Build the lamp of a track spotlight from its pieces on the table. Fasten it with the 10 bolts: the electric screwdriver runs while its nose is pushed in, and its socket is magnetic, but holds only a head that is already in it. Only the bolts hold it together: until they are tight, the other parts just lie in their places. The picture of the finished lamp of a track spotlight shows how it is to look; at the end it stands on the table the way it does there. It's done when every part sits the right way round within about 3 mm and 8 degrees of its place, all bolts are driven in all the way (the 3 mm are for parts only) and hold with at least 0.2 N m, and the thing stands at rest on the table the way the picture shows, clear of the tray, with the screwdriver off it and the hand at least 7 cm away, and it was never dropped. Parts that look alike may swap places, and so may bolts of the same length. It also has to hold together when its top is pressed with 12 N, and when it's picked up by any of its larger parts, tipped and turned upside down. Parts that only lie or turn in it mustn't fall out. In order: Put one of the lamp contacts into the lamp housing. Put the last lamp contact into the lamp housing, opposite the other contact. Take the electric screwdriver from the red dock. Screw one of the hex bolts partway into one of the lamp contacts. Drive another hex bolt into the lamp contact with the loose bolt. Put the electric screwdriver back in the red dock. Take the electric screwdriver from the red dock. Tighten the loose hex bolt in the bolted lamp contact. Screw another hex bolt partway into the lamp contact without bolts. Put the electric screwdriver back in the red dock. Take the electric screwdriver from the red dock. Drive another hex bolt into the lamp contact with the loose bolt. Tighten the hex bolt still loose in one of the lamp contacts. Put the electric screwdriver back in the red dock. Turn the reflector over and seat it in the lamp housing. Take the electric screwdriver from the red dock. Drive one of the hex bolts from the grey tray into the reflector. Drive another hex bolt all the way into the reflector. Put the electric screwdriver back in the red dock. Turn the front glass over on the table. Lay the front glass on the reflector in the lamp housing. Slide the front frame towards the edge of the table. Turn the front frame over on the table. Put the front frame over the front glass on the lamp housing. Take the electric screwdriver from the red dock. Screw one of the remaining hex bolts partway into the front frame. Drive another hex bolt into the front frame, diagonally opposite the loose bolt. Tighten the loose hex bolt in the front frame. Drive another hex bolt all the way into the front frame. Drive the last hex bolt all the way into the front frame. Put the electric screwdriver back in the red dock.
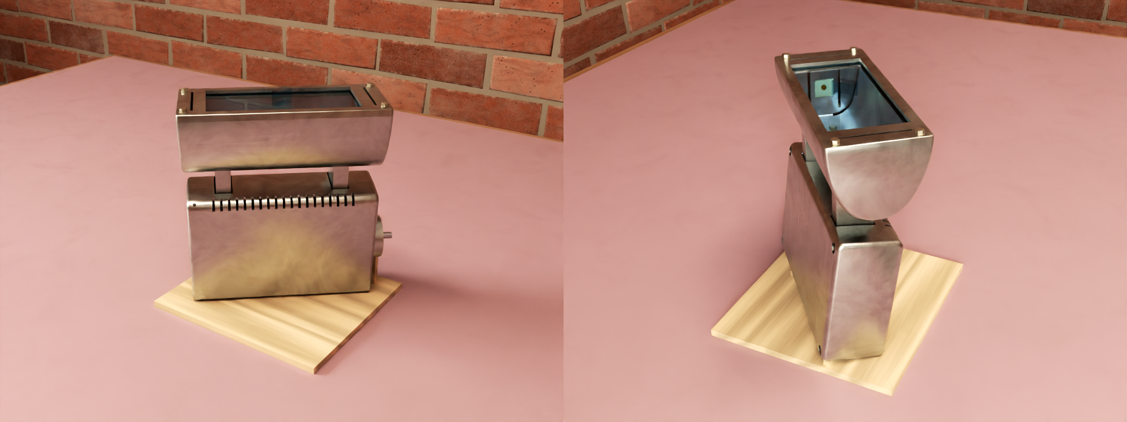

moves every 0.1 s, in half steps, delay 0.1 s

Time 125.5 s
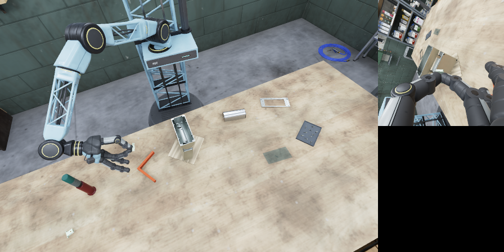C555 R416675350590540517476578442000t500490675i530595676m500507678r470595676e385592434

R583496507459478467500
R580498510459480467500
R579500511459482467500
R579502511459484467500
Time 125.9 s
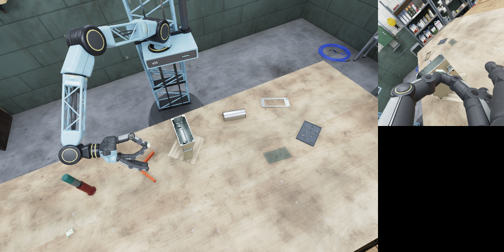C555 R434675352595523521504558419000t500490675i530595676m500507678r470595676e384596433

R579504511457486469500
R577506513457486469500
R572508512460488472500
R566512512464490473500
